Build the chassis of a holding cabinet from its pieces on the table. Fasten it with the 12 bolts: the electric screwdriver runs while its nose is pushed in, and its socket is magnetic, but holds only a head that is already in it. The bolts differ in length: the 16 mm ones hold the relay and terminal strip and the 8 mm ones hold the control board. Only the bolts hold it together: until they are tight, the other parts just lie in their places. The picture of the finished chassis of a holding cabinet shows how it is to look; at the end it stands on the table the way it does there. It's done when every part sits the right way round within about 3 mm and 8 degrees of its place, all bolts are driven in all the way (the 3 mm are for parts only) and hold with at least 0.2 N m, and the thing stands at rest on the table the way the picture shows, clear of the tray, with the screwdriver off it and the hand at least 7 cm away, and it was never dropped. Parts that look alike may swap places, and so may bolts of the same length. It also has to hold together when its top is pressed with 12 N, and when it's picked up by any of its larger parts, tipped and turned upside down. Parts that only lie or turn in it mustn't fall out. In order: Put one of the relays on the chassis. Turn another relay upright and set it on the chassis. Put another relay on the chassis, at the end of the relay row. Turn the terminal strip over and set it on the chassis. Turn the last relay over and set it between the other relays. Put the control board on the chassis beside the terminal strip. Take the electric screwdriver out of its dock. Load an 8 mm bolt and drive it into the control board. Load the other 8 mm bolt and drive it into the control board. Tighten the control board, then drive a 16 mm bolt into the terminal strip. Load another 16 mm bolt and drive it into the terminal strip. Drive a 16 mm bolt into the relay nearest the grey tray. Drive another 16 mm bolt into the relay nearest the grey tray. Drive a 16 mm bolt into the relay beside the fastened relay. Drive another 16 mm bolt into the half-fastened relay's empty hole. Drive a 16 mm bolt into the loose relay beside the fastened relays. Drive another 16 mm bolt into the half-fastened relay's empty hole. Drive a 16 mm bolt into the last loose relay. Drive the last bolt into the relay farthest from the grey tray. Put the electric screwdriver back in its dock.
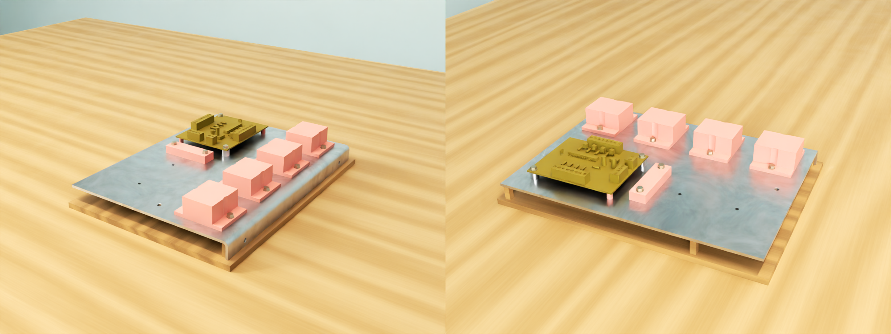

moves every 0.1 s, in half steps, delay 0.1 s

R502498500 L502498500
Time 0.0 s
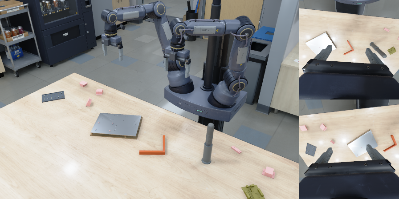C533 R445663616500600501579500439110e508610662 L529659556500600499580499439110e607608569

hold
hold
L504500501
R504498501
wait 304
R502500500 L502500500
Re500488500 Le500488498
Re500476502 Le502476499
Re500470502 L504500501e502470499
Re500468500 Le502468499
R504500501e500464500 Le500466498
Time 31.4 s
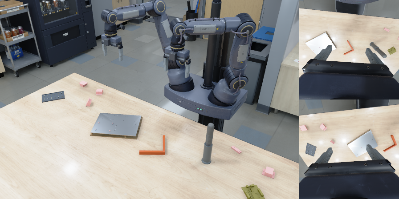C533 R445663616500600501580500439110e508605662 L529659556500600499580499439110e607603568

Re498462500 Le499464498
Re499462498 Le499462498
Re499464498 Le497464497
R502498500e497468497 Le497468497
Re497470497 L502498500e497472497
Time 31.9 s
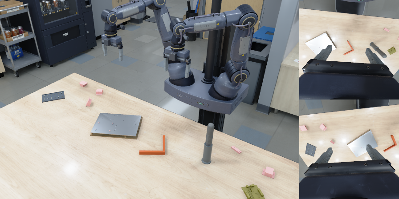C533 R445663616500600501580500439110e507595662 L529660556500600499580499439110e607593568

R504496501e499476498 Le496476499
hold
hold
hold
L504496501
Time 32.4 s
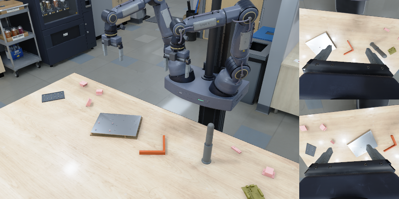C533 R445663616501600501580500439110e507591661 L529660556500600499580499439110e606589568

hold
hold
hold
hold
hold
hold
R502498500
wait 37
R501500502
R499506506500498500500
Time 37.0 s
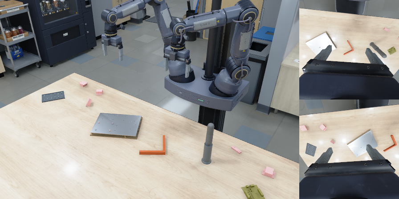C533 R445663616500600501580500439110e507591661 L529659556500600499580499439110e606589568

R495516513500496500493
R487528522500492500500
R479540530500488500486
R473554537500486502500
R468562542500484502491
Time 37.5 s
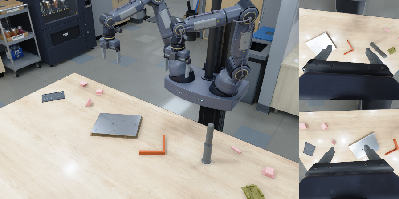C533 R440671621501600501584500445096e505591660 L529659556500600499580499439110e606589568

R467570546500482500500
R466572548500482500493
R462570549500482502500
R460568550500482502494
R463568551500482502500
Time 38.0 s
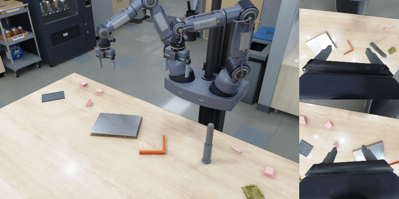C533 R430691633501600501592500460074e497595656 L529659556500600499580500439110e606589568

R466568550500482502497
R466566548500482500500
R466570548500482500497
R466572550500482502500
R468570550500482502497
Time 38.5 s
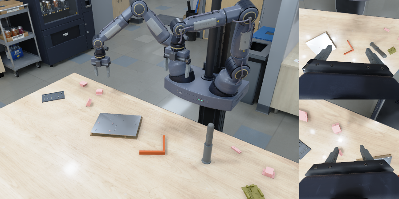C533 R420711647501600500597499477068e483603654 L529659556500600499580499439110e606589568

R468566550501482502500
R471564545501482502500
R475566537500486502500
R481564530500488502500
R485552519500492500500
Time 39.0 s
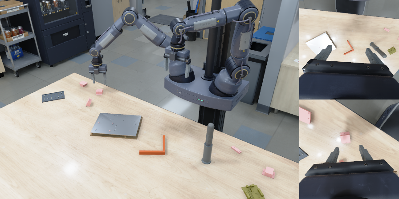C533 R411730659500600500600500493065e470617657 L529659556500600499580500439110e607589568

R489536510500496500503
R495522505
R501512502
R502504500
R502500500500500502503
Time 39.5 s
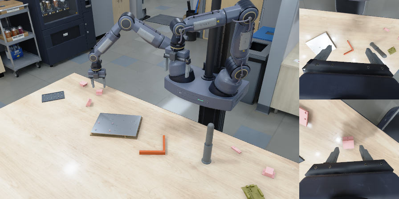C533 R409738661501600500600499496067e465624658 L529659556500600499580499439110e607589568

R502496500500500502495
R502496500
hold
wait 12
R502502500
R501508502
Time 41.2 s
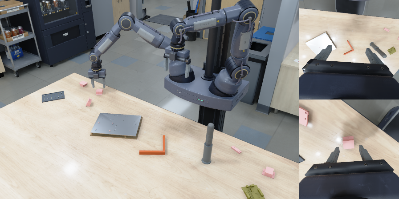C533 R409738661500600500600500496063e465624658 L529659556500600499580499439110e607589568

R500516502
R500524502502500499500
R500530502
R501532502500500500500
R502526500
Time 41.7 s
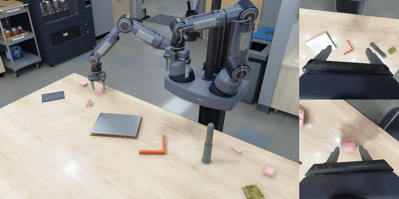C533 R408744661501600501600499496063e462628658 L529659556500600499580499439110e607589568

R500518500
hold
R502500500
hold
hold
hold
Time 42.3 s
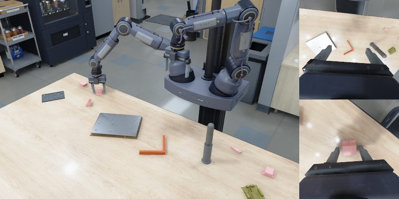C533 R408748661501600501600499496063e461632658 L529659556500600499580499439110e607589568

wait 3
R502498500500500500460
R502498500500500500460
R502498500500500500460
hold
R504498501500500500460
R502498500500500500490
R502498500500500500490
R502498500500500502490
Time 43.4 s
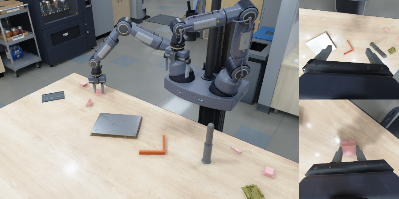C533 R408748661501600501600499496040e461632658 L529659556500600499580499439110e607589568

hold
R504498499500500500500
hold
R502498500
hold
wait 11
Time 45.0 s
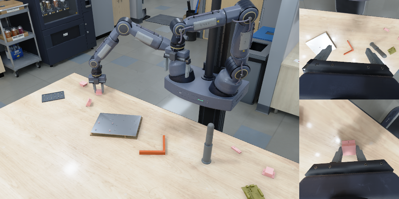C533 R408748661501600501600499496040e461632658 L529659556500600499580499439110e606589568

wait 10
L502500500
R502492500 L495502503501504504500
R502486500 L485508503502506511496
R502474499 L472520506502512519500
R501462496500502498500 L458530511504520526491
R506452483499504496500 L443540515504528534500
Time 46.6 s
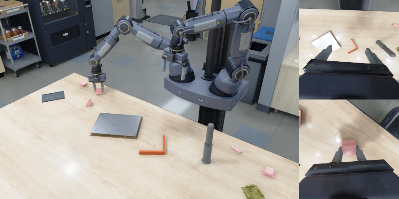C533 R408744661501600501600499496040e462630658 L524663557490599500574508434101e607589567

R510444467499506494500 L430550519504532544494
R518444449498510489500 L423554521503534550500
R523450436497514485500 L422552519500534551495
R528456422498518483500 L419552520498534553500
R533458413496518481500 L417552522496532554496
